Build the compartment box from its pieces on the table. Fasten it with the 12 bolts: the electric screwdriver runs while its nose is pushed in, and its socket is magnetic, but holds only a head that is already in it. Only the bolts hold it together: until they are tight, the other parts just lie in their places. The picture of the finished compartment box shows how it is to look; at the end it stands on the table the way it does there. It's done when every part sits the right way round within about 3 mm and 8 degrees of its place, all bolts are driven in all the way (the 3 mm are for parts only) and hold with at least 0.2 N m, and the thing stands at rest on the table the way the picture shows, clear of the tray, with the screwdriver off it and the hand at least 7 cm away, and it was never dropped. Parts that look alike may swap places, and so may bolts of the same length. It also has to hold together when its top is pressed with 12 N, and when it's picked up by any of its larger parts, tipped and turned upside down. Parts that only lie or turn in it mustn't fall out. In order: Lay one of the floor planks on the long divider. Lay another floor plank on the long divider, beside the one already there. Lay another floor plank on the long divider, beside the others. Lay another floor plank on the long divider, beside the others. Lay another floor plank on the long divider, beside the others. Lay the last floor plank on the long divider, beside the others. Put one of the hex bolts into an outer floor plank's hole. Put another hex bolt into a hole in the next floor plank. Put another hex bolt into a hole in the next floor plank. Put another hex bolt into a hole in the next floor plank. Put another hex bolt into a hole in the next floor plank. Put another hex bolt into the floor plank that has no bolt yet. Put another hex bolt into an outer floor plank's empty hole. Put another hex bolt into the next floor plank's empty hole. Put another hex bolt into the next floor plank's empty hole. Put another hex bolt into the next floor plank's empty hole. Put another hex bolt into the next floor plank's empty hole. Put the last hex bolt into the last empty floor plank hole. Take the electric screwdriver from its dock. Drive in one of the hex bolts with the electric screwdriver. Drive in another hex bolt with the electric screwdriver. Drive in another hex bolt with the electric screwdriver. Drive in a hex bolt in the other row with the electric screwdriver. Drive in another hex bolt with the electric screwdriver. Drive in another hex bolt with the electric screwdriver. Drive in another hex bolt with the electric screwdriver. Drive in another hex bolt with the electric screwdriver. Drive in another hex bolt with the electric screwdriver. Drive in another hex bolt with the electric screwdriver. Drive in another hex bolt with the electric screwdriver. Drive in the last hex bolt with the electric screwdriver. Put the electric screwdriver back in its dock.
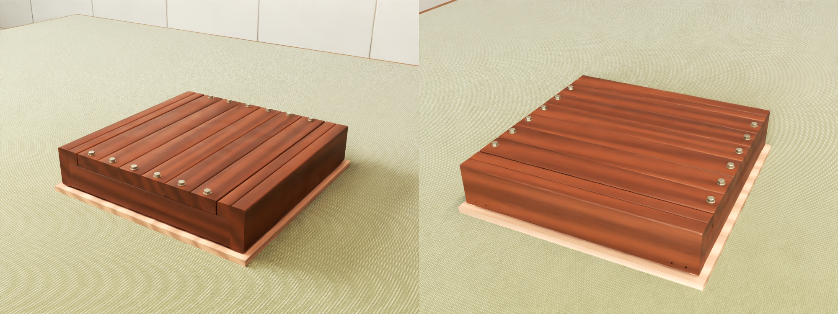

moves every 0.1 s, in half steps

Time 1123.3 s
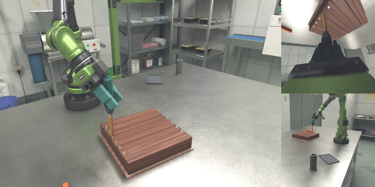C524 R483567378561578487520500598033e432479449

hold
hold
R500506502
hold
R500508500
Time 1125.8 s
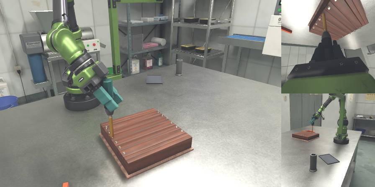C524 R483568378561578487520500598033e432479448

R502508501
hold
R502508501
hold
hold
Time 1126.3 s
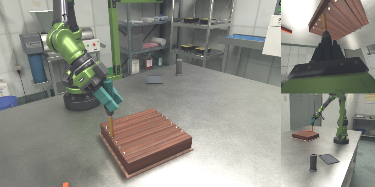C524 R483568378561579487520500598033e432479448

hold
R500508502
hold
hold
R502508500
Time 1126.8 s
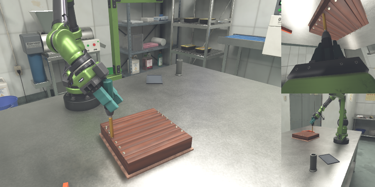C524 R483568378561578487520500598033e432479448

hold
hold
R502508501
hold
hold
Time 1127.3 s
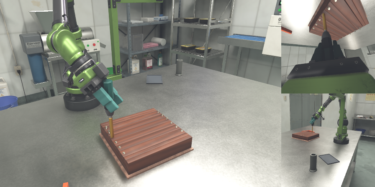C524 R483569378561579487520500598033e432479447

R500508502
hold
hold
R502508500
R502510500
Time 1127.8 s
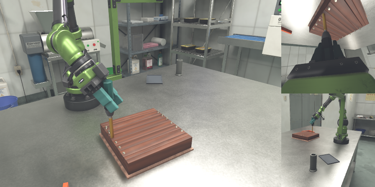C524 R483569378561578487520500598033e432479447

hold
hold
hold
hold
hold
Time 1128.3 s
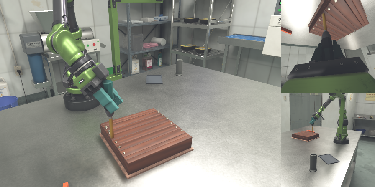C524 R483569378561579488520500598033e432479447

hold
hold
hold
hold
R500508502
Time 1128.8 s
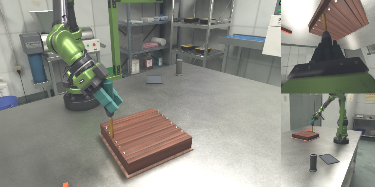C524 R483569378561578488520500598033e432479447

hold
hold
hold
hold
hold
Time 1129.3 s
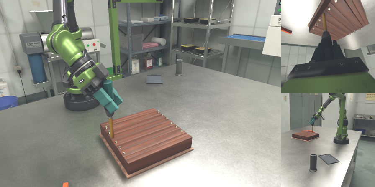C524 R483569378561578487520500598033e432479447

Re511502495
R500506500
R500500500
R500496500
R500494500
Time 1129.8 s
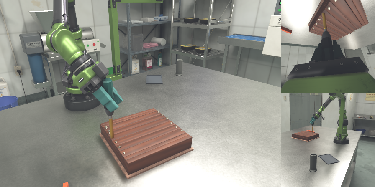C524 R483568378561578487520500598033e434479448

R500492500
R500488500
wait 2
R500498498
hold
R500498500
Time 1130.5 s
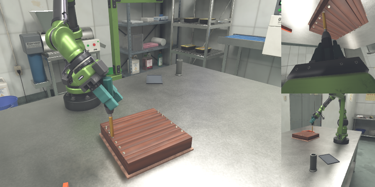C524 R483567378561578487520500598033e433479448

R498496500
hold
hold
R500498500
hold
R500496500
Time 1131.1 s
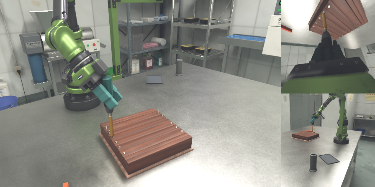C524 R483566378561578487520500598033e433479449

R500496500
R500496500
hold
hold
R500498500
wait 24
R499498502
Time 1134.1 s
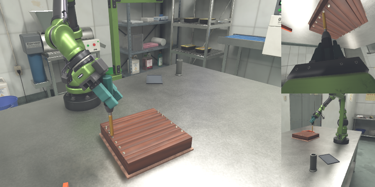C524 R483565378561578487520500598033e433479449

R499496502
R496494507
R493492512
R490494519
R487494524
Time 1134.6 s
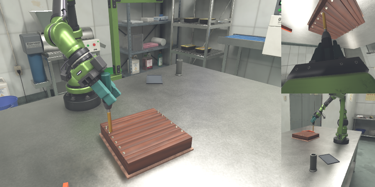C524 R481564381561578487520500598033e433478452

R487496522502498500500
R489496515
R494498510
hold
hold
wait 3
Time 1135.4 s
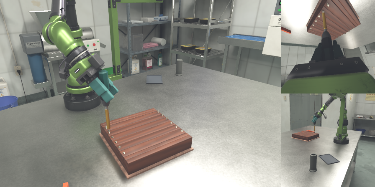C524 R479564384561578488519499598033e432478456

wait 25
R500500500
R500502500
R500504500
R500504498
R500504498
hold
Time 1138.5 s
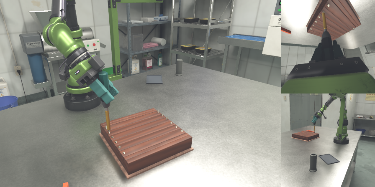C524 R479565384561578488519499598033e432478455

R500502500
hold
hold
hold
R500498500
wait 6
R500502500
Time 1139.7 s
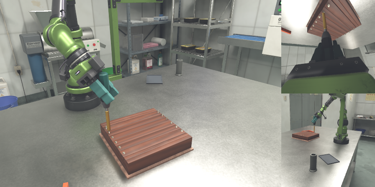C524 R479565384561578488519499598033e432478455

R500506500
R500506500
R500506500
hold
hold
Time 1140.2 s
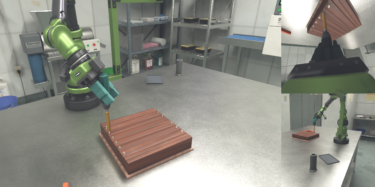C524 R479566384561578489519499598033e432478454

hold
hold
R499506502
hold
hold
R500504500
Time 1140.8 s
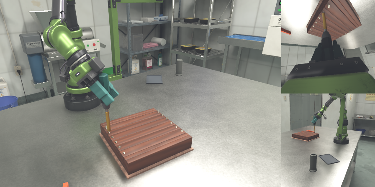C524 R479566384562578488519499598033e432478454

R500506500
hold
hold
hold
hold
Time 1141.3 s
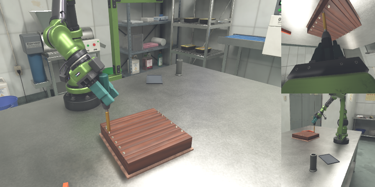C524 R479566384561578488519499598033e432478454

hold
hold
R500506502
R501506504
R500506502
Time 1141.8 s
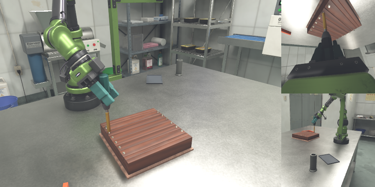C524 R479566384561578488519499598033e432478454

hold
R500506502
R500506502
hold
R500506502500500500500
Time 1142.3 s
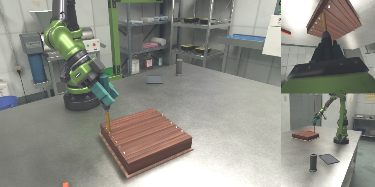C524 R479567384561578488519499598033e432478454

hold
hold
hold
R500506500
R500508500
